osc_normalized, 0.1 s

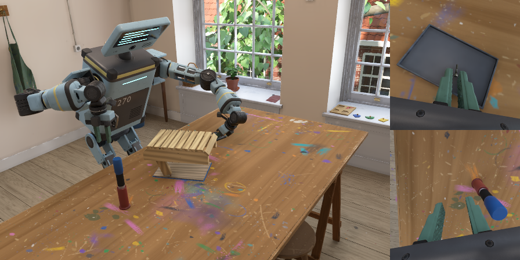R 424 -428 280, 0 0 -100, 91 41 0, 35. L 471 292 19, -70 -1 -71, -2 100 0, 10. Base. Camera 1550 -1178 868, -59 70 -40, 78 62 -6

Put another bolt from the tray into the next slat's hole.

[0.000, 0.000, 0.000, 0.000, 0.000, 0.000, 0.36, -0.013, -0.002, 0.002, 0.000, 0.000, 0.000, 0.82, 0.000, 0.000, 0.000]
